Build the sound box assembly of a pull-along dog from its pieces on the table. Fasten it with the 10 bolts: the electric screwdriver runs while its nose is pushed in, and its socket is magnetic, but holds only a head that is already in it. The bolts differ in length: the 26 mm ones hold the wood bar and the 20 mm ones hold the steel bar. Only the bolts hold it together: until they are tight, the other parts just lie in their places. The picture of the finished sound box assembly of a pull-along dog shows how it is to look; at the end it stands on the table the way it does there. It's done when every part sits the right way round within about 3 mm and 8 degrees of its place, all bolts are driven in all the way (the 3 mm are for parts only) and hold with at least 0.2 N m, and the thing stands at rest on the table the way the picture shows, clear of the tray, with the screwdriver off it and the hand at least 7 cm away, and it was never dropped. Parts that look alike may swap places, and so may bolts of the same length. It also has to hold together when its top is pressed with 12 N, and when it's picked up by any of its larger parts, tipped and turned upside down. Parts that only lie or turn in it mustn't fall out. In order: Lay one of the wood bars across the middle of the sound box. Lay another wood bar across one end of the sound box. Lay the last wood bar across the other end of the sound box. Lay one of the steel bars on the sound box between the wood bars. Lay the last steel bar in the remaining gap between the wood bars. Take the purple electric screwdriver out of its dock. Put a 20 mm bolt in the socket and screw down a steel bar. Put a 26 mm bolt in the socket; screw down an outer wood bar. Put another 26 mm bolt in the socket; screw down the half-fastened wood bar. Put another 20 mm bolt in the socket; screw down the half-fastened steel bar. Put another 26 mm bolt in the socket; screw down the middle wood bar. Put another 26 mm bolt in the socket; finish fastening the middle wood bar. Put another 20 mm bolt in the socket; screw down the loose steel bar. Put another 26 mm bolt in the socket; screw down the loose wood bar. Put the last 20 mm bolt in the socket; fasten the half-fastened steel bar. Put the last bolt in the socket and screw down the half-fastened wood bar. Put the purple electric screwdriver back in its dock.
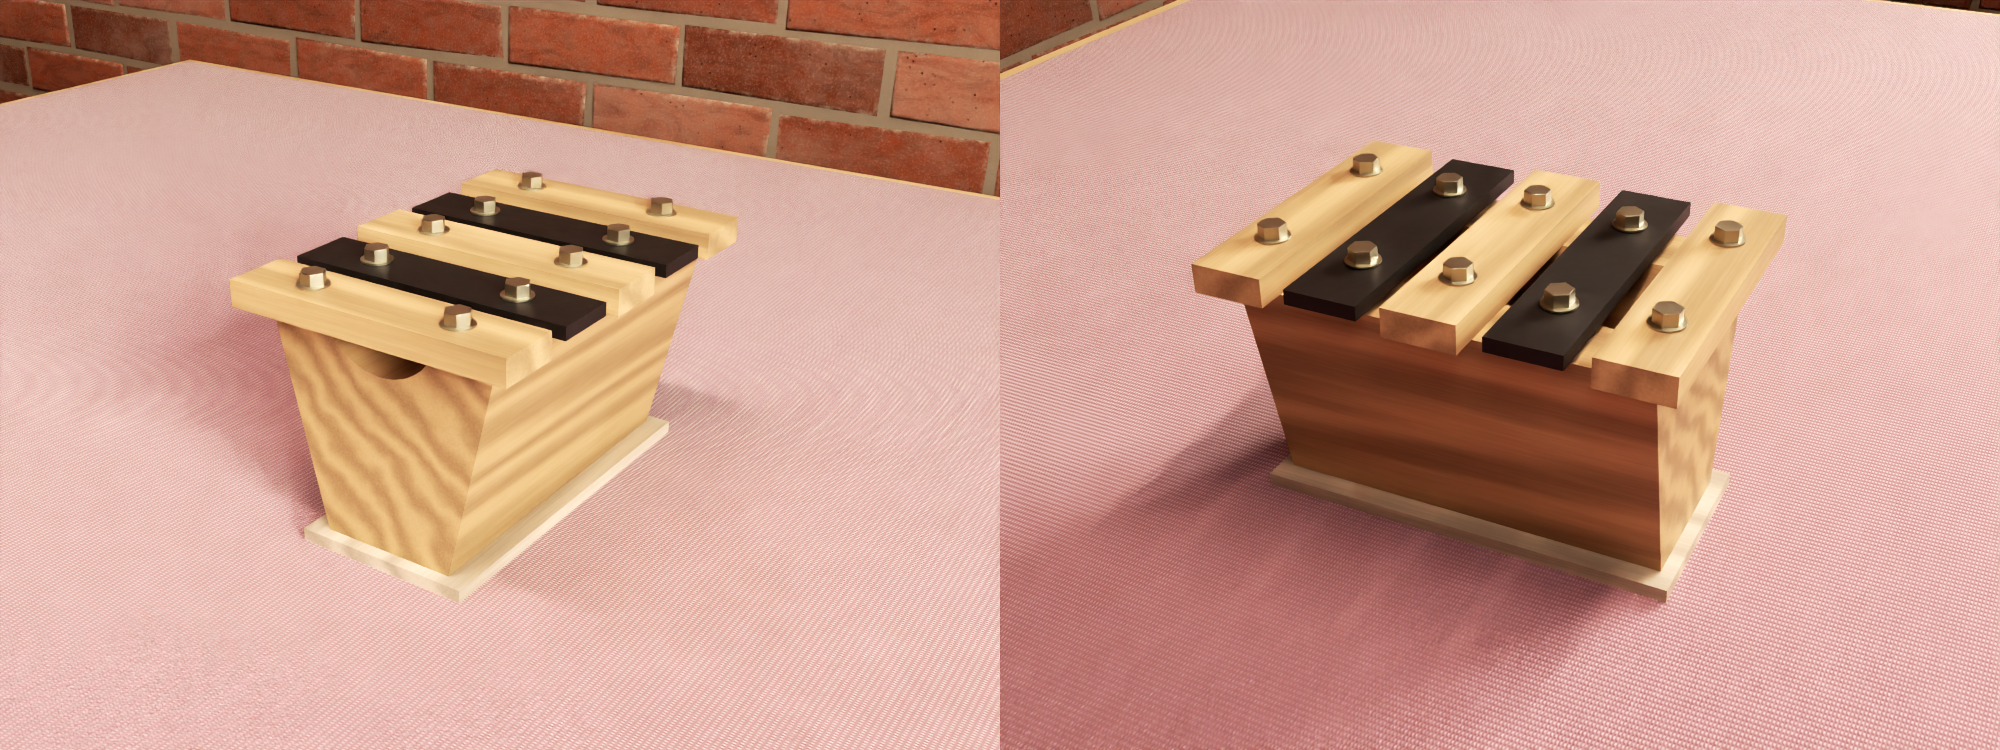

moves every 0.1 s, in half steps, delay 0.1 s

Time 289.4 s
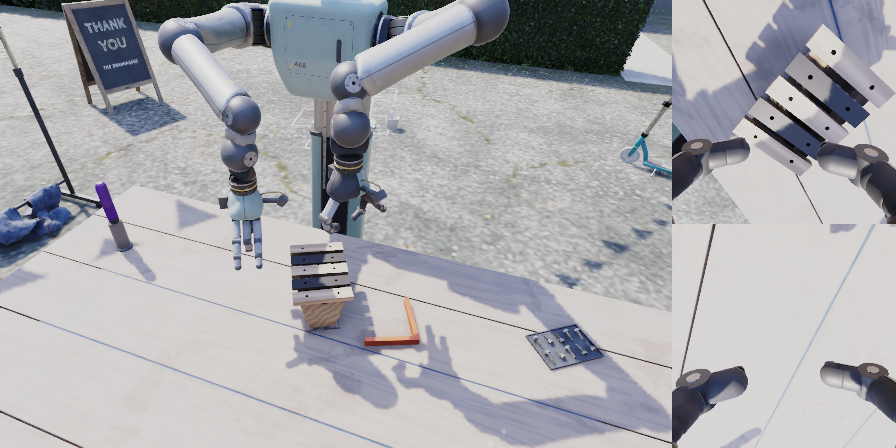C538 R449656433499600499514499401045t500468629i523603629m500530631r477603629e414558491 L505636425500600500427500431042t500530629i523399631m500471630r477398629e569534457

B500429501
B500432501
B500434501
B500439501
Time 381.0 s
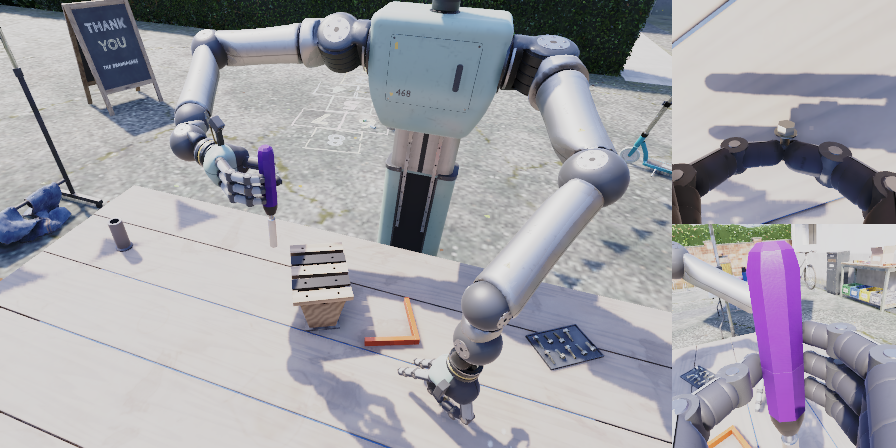C538 R471597402577502437437500423021t500479645i523518646m500518646r477518646e420571526 L559693351495600506559508420000t500509629i523407637m500492630r477405635e609582390

Li500496497m500512493
Lt500492495m500513492r500503502
Li500498499
Lm500514491r500502501
Lt500491494m500515490r500502501
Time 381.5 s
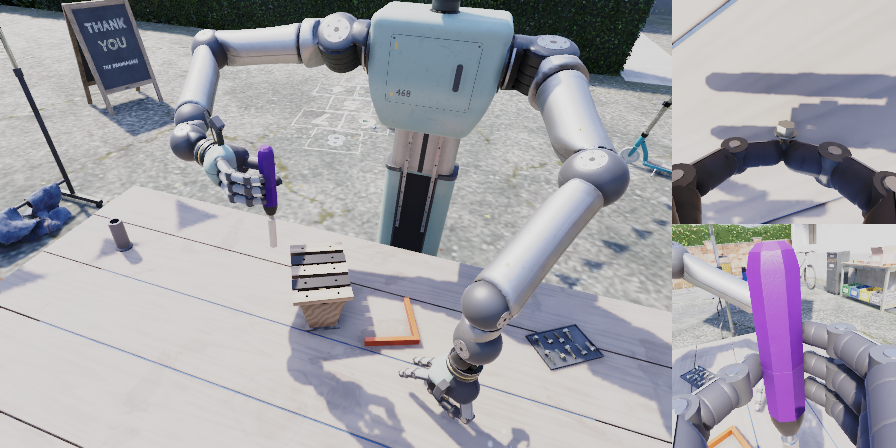C538 R471597402577502437437500423021t500479645i523518646m500518646r477518646e420571526 L559693351495600507559508420000t500509628i523405636m500492630r477409638e609582390

Li500501501r500502501
Lt500490494i500502502m500516489
Lt500490493m500517488r500502501
Lt500489493i500501500m500518488
Lm500518487r500502501
Lt500489492i500502501m500519486r500502501
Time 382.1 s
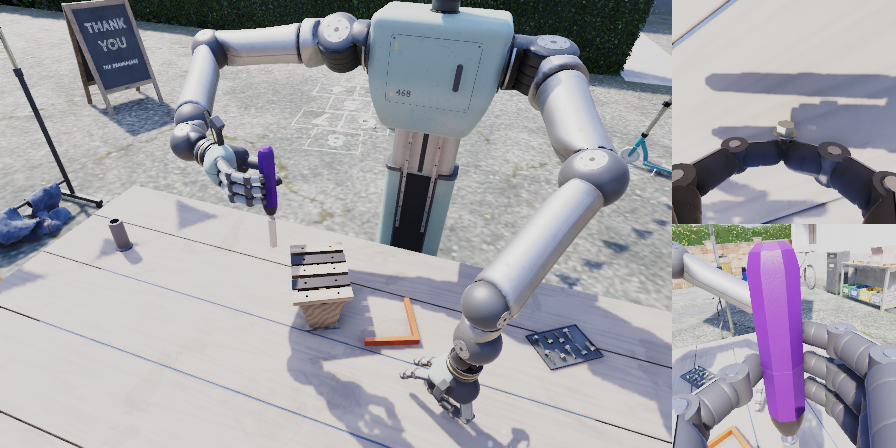C538 R471597402577502437437500423021t500479645i523518646m500518646r477518646e420571526 L559693351495600507559508420000t500509628i523407637m500492631r477412640e609582390

Lt500488492i500506504m500520486
Li500507504m500520485r500502501
Lt500487491m500521484r500502501
Li500504502r500502502
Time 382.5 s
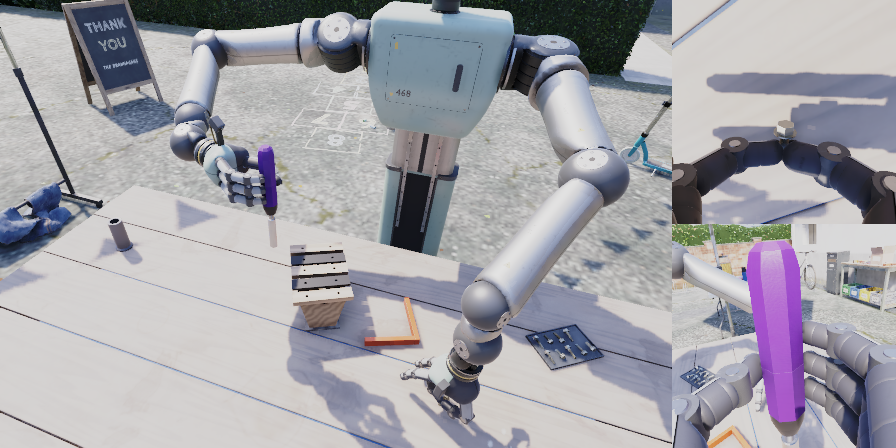C538 R471597402577502437437500423021t500479645i523518646m500518646r477518646e420571526 L559693351495600507559508420000t500508628i523414641m500492631r477414641e609582390

Lt500487490i500503502m500522483
Lt500486490m500523482r500502501
Li500502501r500503501
Lt500485489i500502501m500524481
Li500502501m500525480r500501501
Li500502501m500525479r500501501
Lt500484488r500502501
Li500502501m500526478
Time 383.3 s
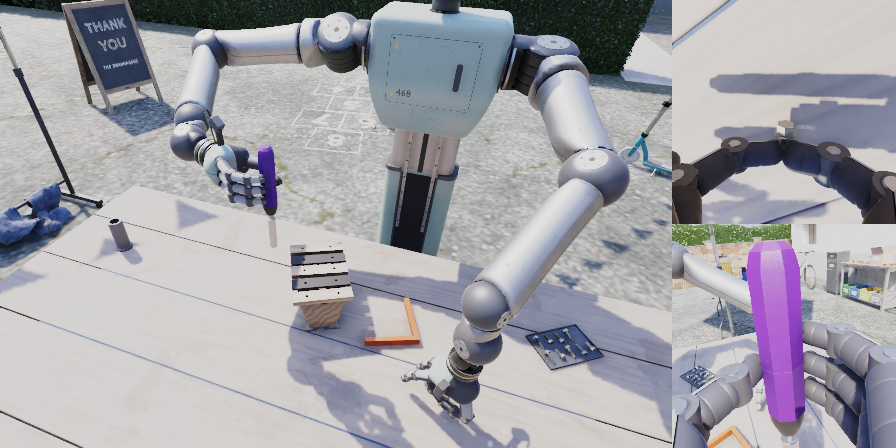C538 R471597402577502437437500423021t500479645i523518646m500518646r477518646e420571526 L559693351495600507559508420000t500508628i523419643m500492631r477418643e609582390

Lt500484487i500502501m500527477r500502501
Lt500483487i500502501r500502501
L504496502i500502501m500527476
L502484502i500502501r500502501
L502468500
L502462500
L504468502
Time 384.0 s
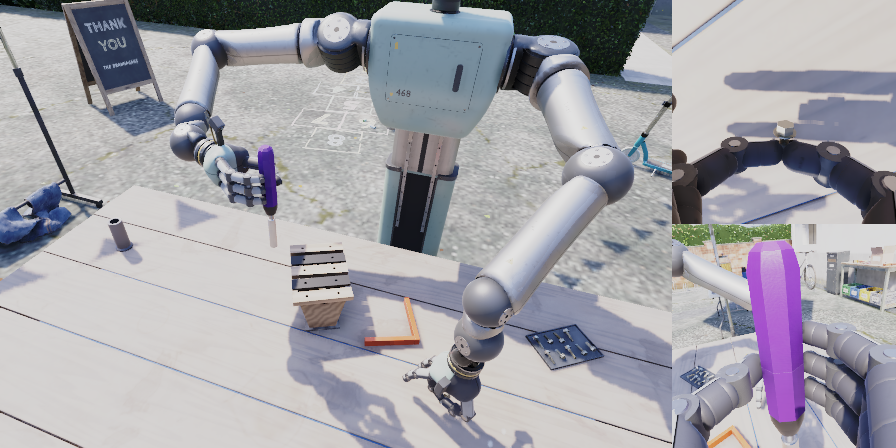C538 R471597402577502437437500423021t500479645i523518646m500518646r477518646e420571526 L559690351495600506559508420000t500508628i523421645m500492631r477422645e610580390

L504478502
Li500501500
hold
hold
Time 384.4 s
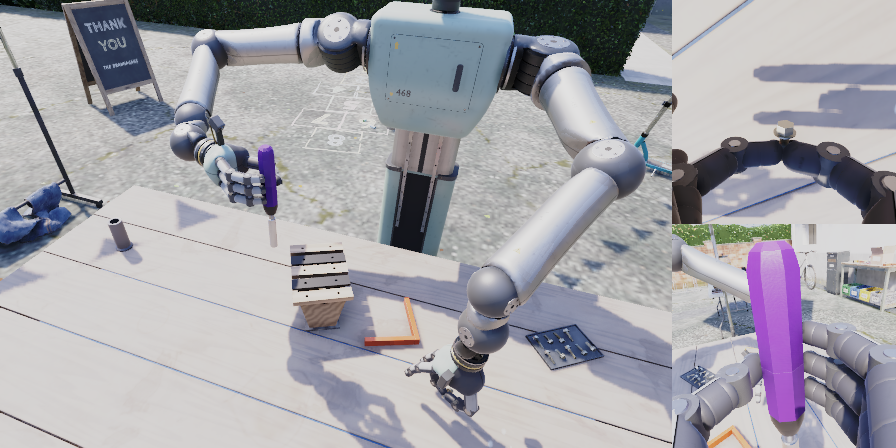C538 R471597402577502437437500423021t500479645i523518646m500518646r477518646e420571526 L559685351495600506559508420000t500508628i523422645m500492631r477422645e612577389

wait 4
B498500500
B488502500
B472505500
B458507499
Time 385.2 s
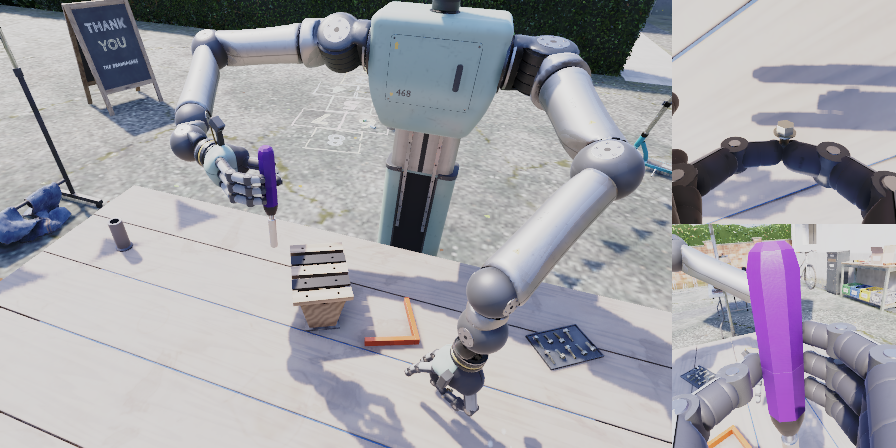C538 R471597403577502437437500423021t500479645i523518646m500518646r477518646e421571528 L560686352496600507559508420000t500508628i523423645m500492631r477422645e613577391

B449508499
B446508500
B450508500
B460506499
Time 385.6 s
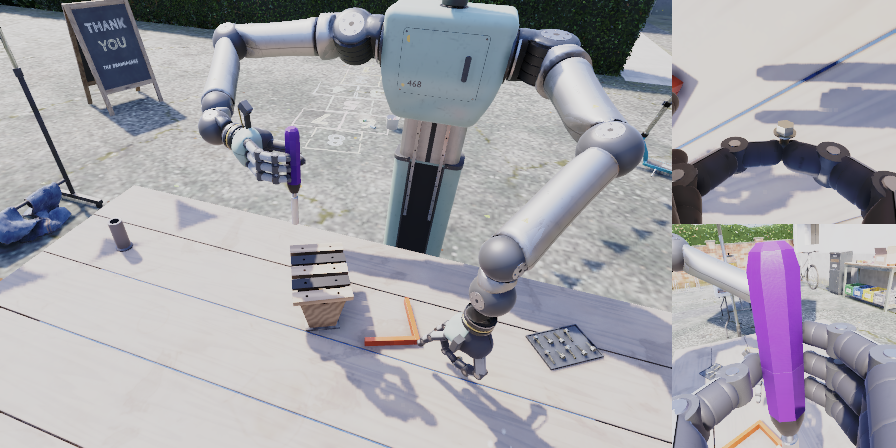C538 R482596424577502437437499423021t500479645i523518646m500518646r477518646e431571547 L570685372495600506559508420000t500508628i523423645m500492631r477422645e624577409

B475504499
B491502500
hold
hold
